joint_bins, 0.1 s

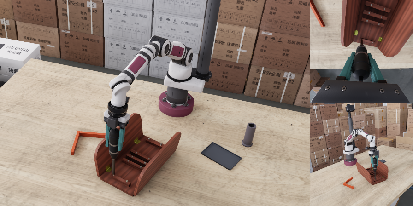R joints 13 52 48 -25 85 -30, 553 -128 186, 12 -3 -99, 14 99 -1, 37. Camera 1606 226 1195, -79 -16 -59, -25 97 7

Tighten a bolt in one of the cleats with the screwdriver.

128 128 128 128 128 128 88
